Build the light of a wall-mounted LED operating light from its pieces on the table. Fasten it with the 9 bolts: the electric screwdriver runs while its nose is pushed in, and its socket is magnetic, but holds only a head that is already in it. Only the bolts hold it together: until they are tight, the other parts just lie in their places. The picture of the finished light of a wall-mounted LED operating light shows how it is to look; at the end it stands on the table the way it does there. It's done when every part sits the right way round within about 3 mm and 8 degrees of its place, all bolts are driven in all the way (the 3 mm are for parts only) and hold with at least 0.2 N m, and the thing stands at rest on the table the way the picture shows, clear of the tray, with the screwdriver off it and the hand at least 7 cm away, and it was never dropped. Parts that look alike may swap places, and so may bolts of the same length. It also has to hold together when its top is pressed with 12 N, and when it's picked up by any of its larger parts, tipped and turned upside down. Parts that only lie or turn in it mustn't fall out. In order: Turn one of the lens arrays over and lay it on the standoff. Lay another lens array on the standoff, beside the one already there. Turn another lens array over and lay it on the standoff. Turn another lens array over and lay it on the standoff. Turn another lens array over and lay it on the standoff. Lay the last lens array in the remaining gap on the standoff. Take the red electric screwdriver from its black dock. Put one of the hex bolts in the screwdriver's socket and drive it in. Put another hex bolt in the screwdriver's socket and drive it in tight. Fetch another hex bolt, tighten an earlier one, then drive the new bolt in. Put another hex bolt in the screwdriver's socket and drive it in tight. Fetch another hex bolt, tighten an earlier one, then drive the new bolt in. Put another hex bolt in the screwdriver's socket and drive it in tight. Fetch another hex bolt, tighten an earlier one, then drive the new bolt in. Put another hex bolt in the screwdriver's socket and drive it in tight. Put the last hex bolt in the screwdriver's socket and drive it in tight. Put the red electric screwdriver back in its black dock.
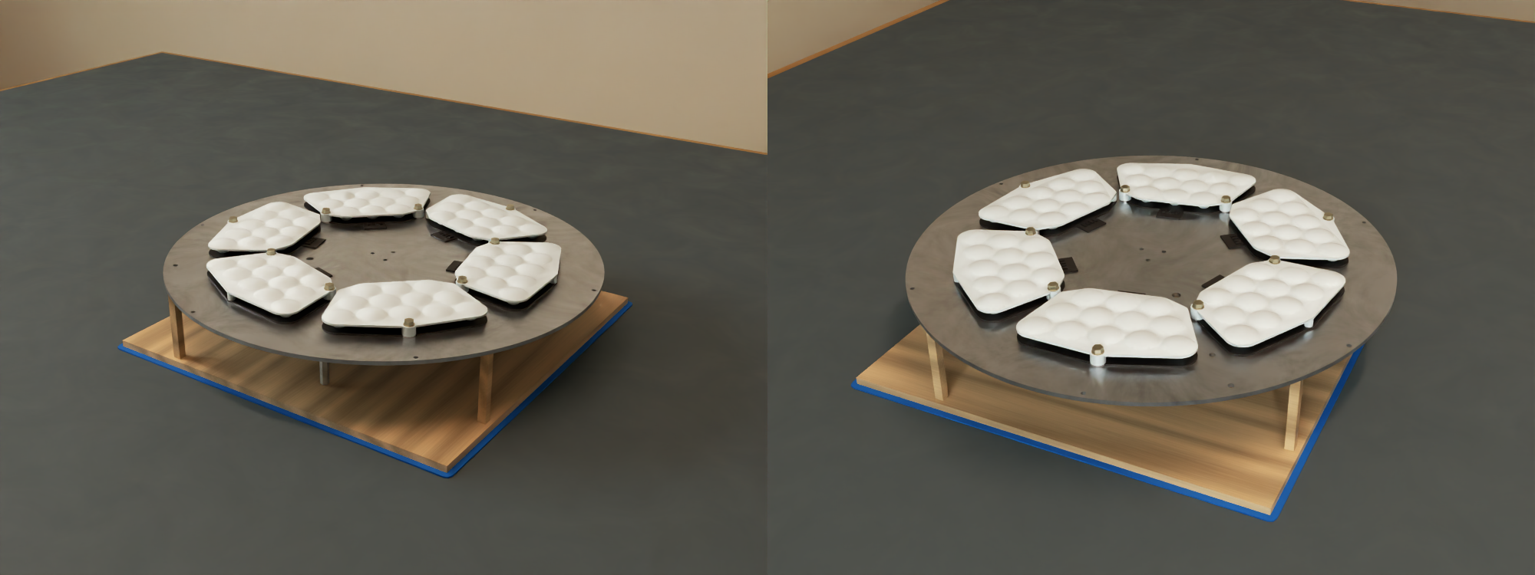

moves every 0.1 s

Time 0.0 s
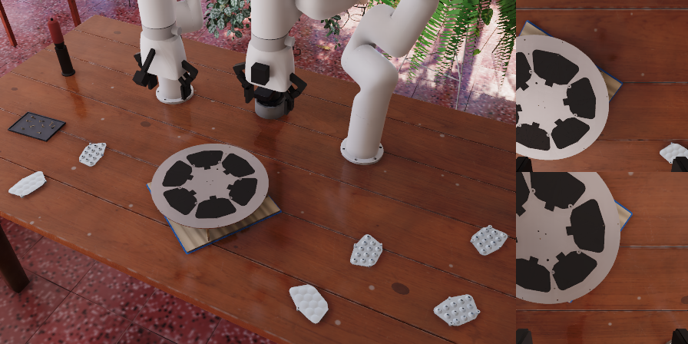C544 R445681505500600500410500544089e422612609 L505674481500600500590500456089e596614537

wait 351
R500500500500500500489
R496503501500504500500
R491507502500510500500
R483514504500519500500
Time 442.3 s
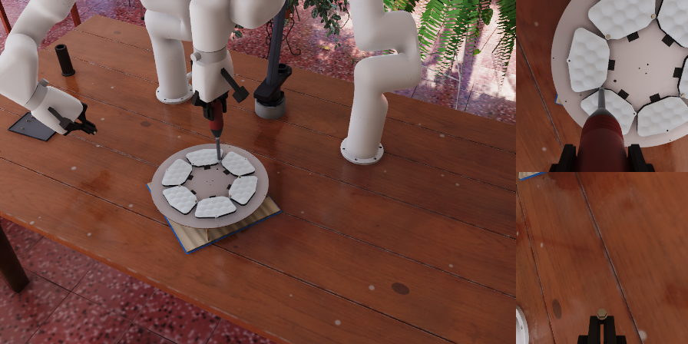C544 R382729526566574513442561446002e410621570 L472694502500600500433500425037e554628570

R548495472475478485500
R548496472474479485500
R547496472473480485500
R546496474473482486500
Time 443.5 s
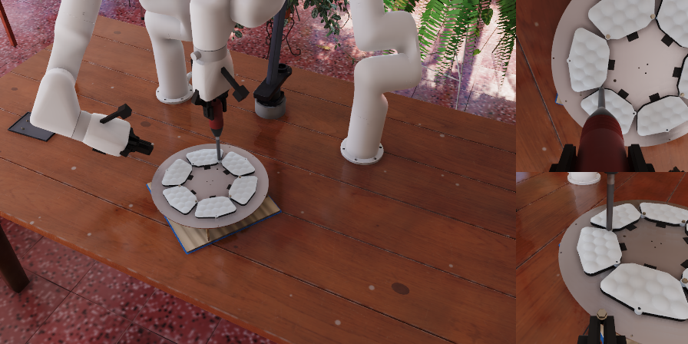C544 R424725501587549506507500400002e413623565 L472693502500600500433499426037e554628571

L500493500
L500489500
L499487501
L500489501
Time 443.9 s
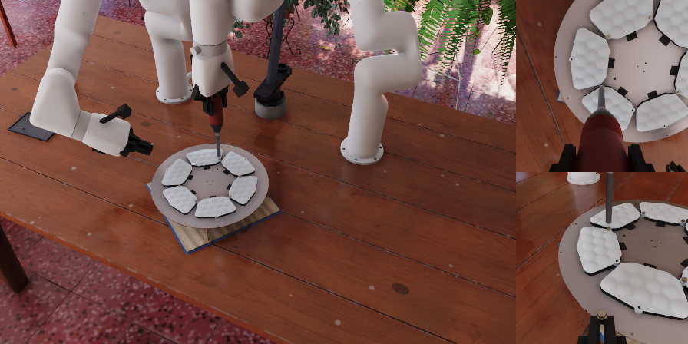C544 R424725501587549506506500400002e412623565 L472689502499600500433499425037e554628570

L499491501
hold
hold
hold
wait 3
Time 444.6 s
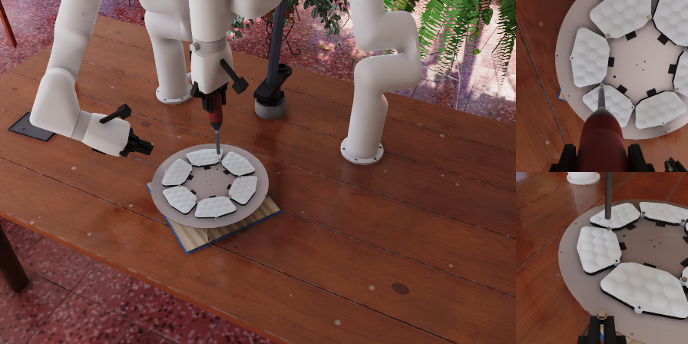C544 R424725501587549506506500400002e412623565 L472688502499600500433499426037e554628570

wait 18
L500494500
L499488499
L494477499500501500500
L487468499500502500500
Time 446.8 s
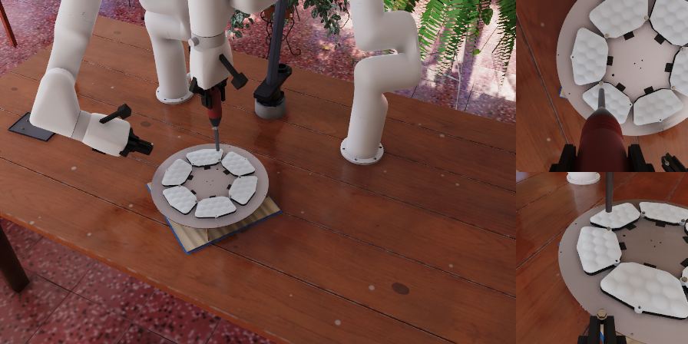C544 R424725501587549506506500400002e412623565 L471683502499600500433500426037e554627569

L476467500500504500500
L465473500500506500500
L456482500500507500500
L453491500500508500500
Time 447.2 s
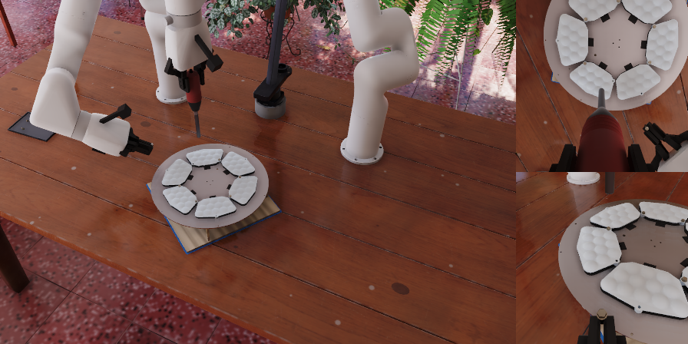C544 R424725501587549505506500400002e412623565 L457672502500600500427500431037e545625558

L451498501500508501500
L450500501500508502500
L454501500500507501500
L460500500500506501500
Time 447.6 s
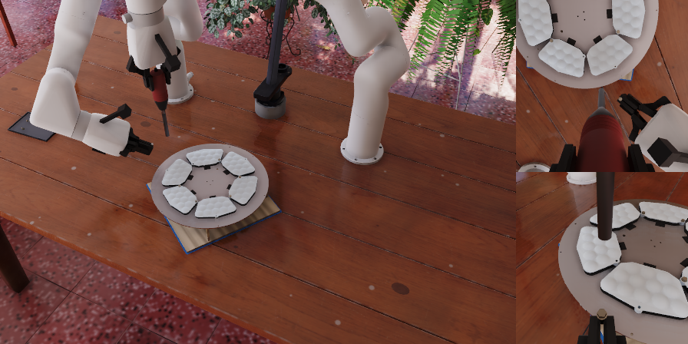C544 R424725502587549505506500400002e413623565 L439672502500600500421500439037e529631548

L471501501501505501500
L483504500
L492504499
L498502501500501500500
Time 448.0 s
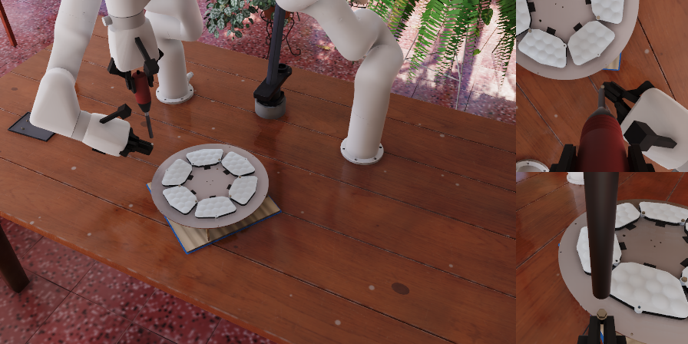C544 R424725501587549506506500400002e412623565 L428673502500600500417500443037e522636542

hold
L500499500
hold
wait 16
L500500500
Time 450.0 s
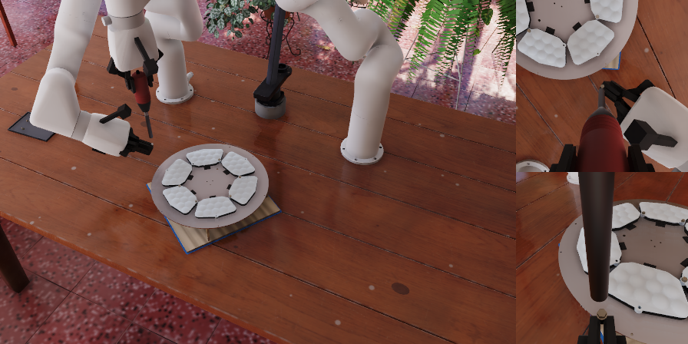C544 R424725501587549506506500400002e412623565 L428673502500600500417500444037e522636542

L500503500
L500506499
L500507499
L500506499
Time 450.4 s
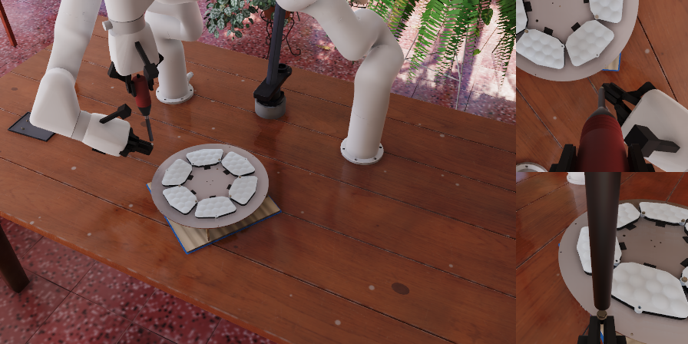C544 R424725501587549506506500400002e412623565 L428676502500600500417500444037e523636543

L500505500
L500504500
L500502500
L500501500
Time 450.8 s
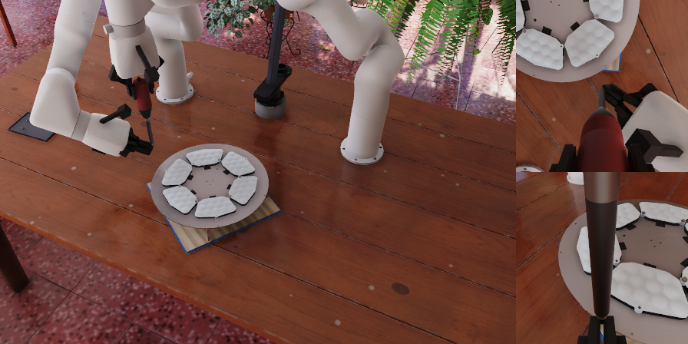C544 R424725501587549506506500400002e412623565 L428678502500600500417500444037e523636544

L500500500
L499501500
L500501500
hold
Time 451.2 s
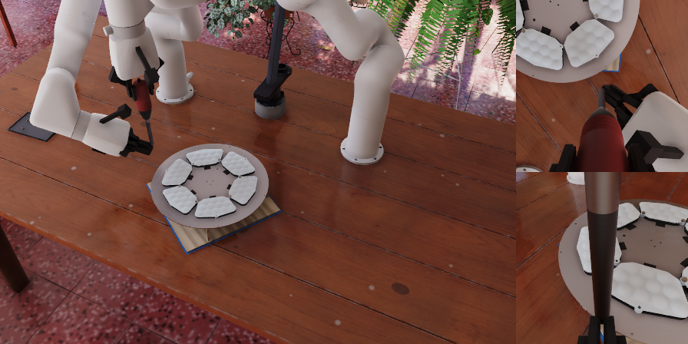C544 R424725501587549506506500400002e412623565 L428679502500600500417500444037e523636544

L500500500
hold
L500501501
hold
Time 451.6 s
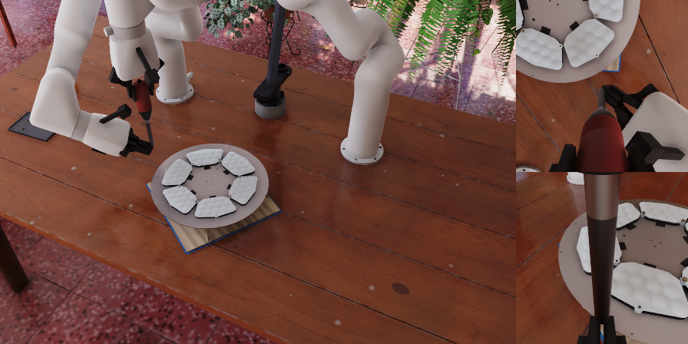C544 R424725501587549506506500400002e412623565 L428679502500600500417500444037e523636544

hold
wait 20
R500500500500500499505
hold
R500500500500500500500
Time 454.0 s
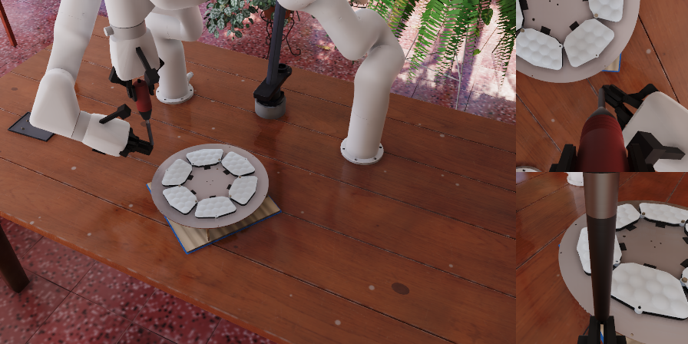C544 R424725502587549506506500400002e412623565 L428679502500600500417500444037e523636545

hold
R500500500 L500499499
hold
R499500500 L501499500
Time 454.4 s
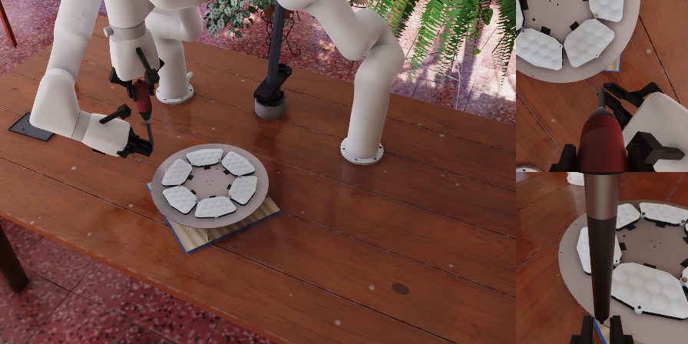C544 R424725501587549506507500400011e412623565 L428679502500600500417500444037e523636544

R493500499 L505497501
R484500500500500501500 L512495500e509494509
R471501507503501505500 L523497497
R460502514506502510503 L534504495
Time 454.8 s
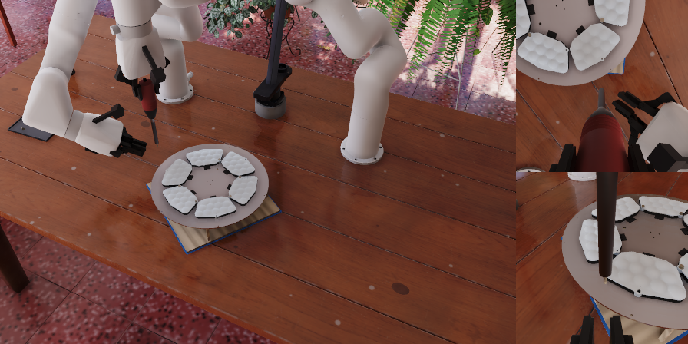C544 R418725502586551506506502400011e411624564 L433678502499600500417500444037e527633548

R453503520508504514500 L542510493
R454504522508504516500 L542512493e533484517
R454506524509504517496 L536515494
R455507525509505517500 L527516495
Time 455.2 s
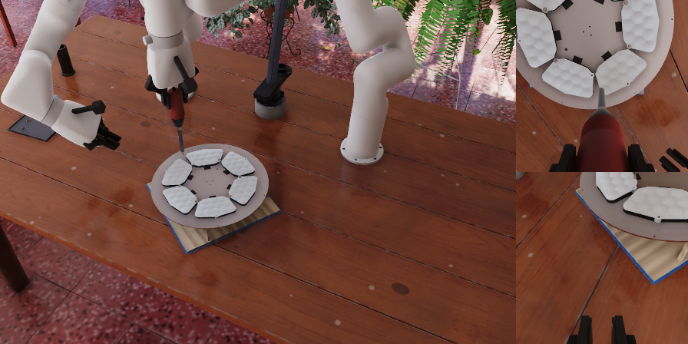C544 R397727511573568508498514401014e411621569 L450684499499600500417499444037e540626555

R454507526509506518500 L517515497
R453506525509506519500 L507510499
R453505524508506519500 L501505501
R453505525507506519500
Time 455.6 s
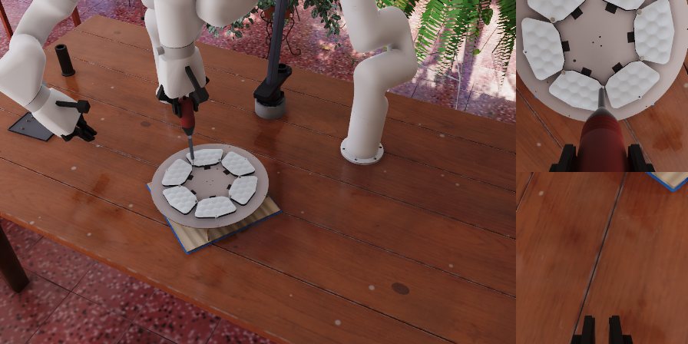C544 R380730521556582511485523404010e411619574 L454689498500600500417500444037e543625557

R454505524507507518500
R454506525507507519500
R454506524506507519500e504498503
R453506524505507519500
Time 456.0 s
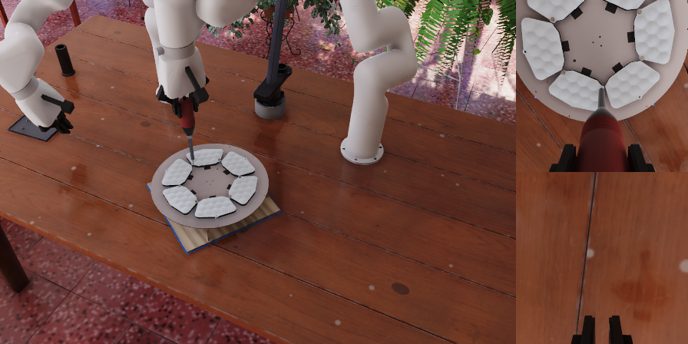C544 R357732533531594515466526409010e412618576 L454689498500600500417500444037e543625557

R453506524505508519500
R453506525504508520500
R455506525503508520500
R456507525503508520500
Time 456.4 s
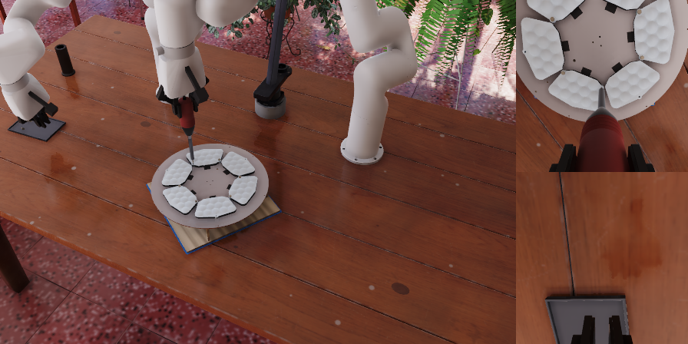C544 R337734543507598518449519416010e412618577 L454689498500600500417500444037e543625557

R456509524502508519500
R457512523502508519500
R460514523501507518500
R468517518500505515500
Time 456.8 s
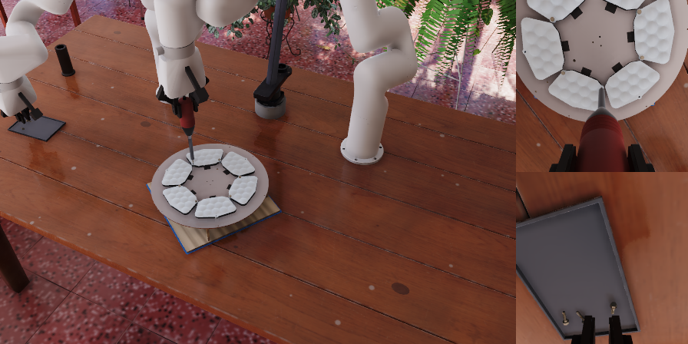C544 R320738552486597521437508422010e409620572 L454689498500600500417500444037e543625557

R479516512500504510500
R490514505500501505500
R497509501500500502500
hold
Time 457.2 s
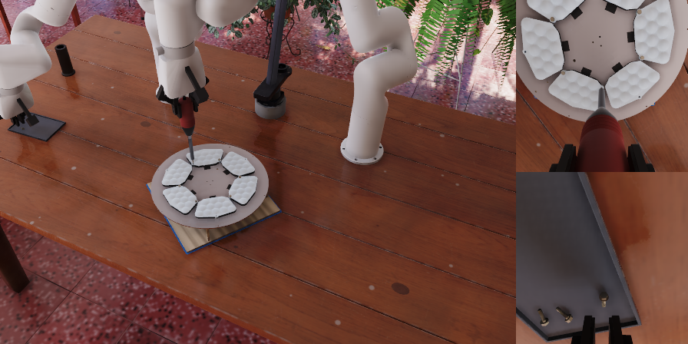C544 R312744557475594523434501425010e406624567 L454689498500600500417500444037e543625557

hold
hold
hold
hold
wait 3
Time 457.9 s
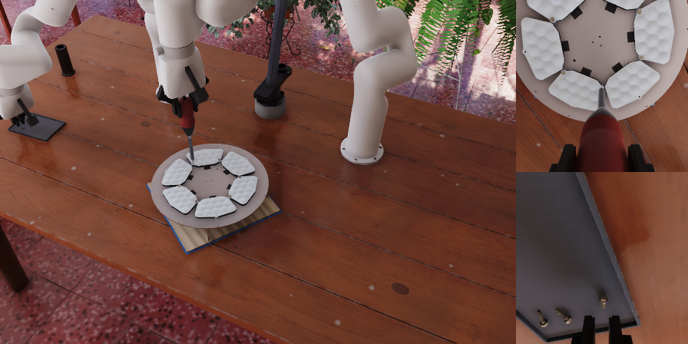C544 R312744557475594522434500425010e406624567 L454689498500600500417500444037e543625557

hold
hold
hold
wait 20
R500501500
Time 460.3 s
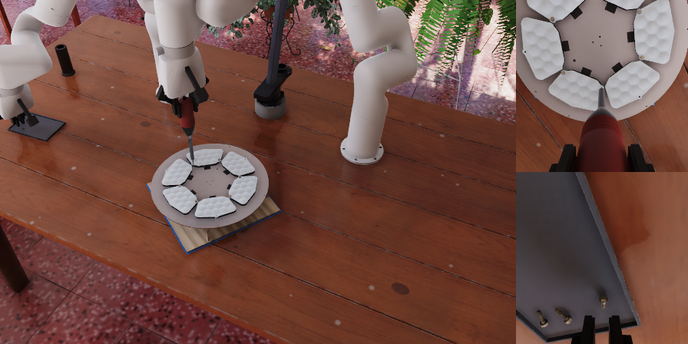C544 R312744557475594522434500425010e406624567 L454689498500600500417500444037e543625557

R500504500 L500500500
R500509499 L500502501
R499509499
R499506499 L500501501
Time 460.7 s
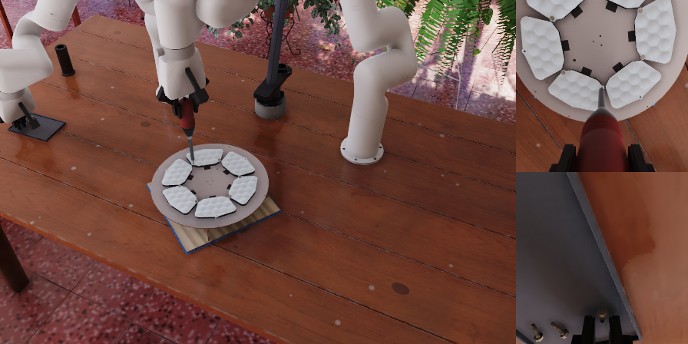C544 R312747556475594522434500425010e405625565 L454690499500600500417500444037e543625557

R499502500 L500500500
R501502500 L500501500
hold
L500500500
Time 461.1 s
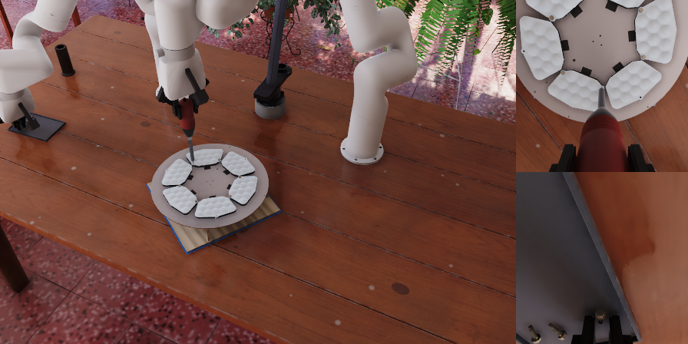C544 R312748556475594522434500425010e404626565 L454690499500600500417500444037e543625557

R500502500500500500495
R500502500500500500495 L500500500
R500502500500500500495
L500500500
R500502500500500500495
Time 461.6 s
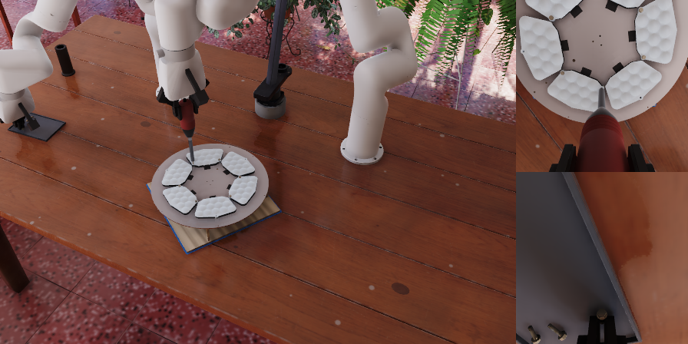C544 R312748556475594522434500425002e404626565 L454691499500600500417500444037e543625557

R501499500
hold
R500502500
R499502501
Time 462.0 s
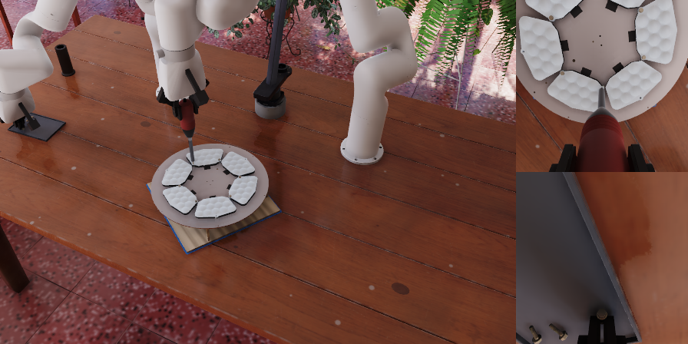C544 R312748556475594522434500425002e404626565 L454691499500600500417500444037e543625557

hold
L500500500
hold
hold
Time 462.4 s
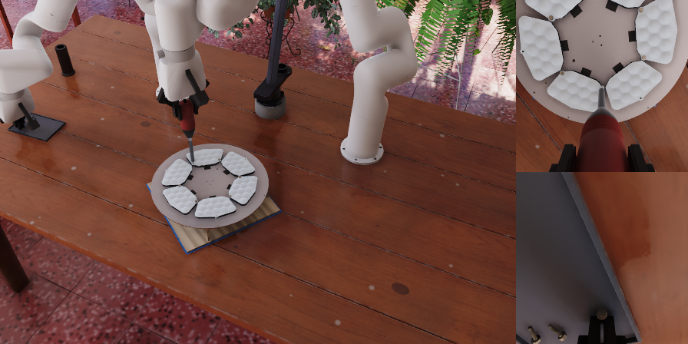C544 R312748556475594522434500425002e404626565 L454691499500600500417500444037e543625558

L500500500
hold
hold
hold
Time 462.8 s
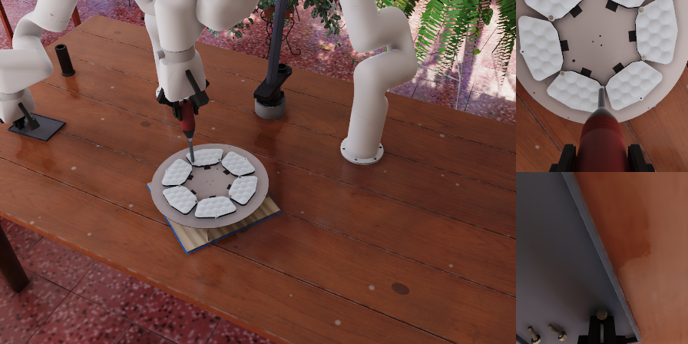C544 R312748556475594522434500425002e404626565 L454691499500600500417500444037e543625558

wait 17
L500500500
L500501499
L500502499
hold
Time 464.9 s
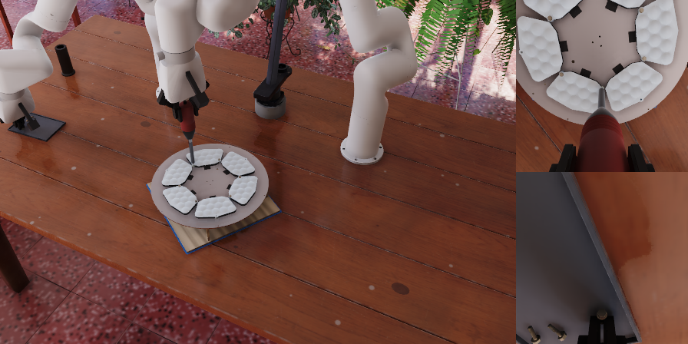C544 R312748556475594522434500425002e404626565 L454692498500600500417500444037e543625558

L500501500
hold
L500501501
hold
